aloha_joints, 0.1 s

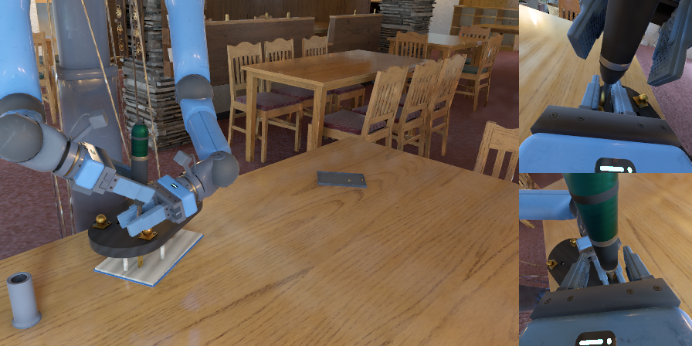R joints 11 13 93 60 -102 104, 525 -107 212, 9 84 -53, 99 -14 -5, 62. L joints -18 17 63 77 -65 92, 523 -133 140, 9 -96 -26, -99 -12 10, 24. Torso joints 724. Base. Camera 1291 -403 573, -74 55 -38, 58 81 3
[-0.311, 0.290, 1.101, 1.350, -1.139, 1.599, 0.25, 0.187, 0.221, 1.616, 1.048, -1.774, 1.821, 0.66, 0.724, 0.000, 0.000, 0.000]

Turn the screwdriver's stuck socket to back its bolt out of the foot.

[-0.289, 0.380, 0.958, 1.362, -1.281, 1.494, 0.25, 0.188, 0.222, 1.615, 1.048, -1.774, 1.821, 0.66, 0.724, 0.000, 0.000, 0.000]
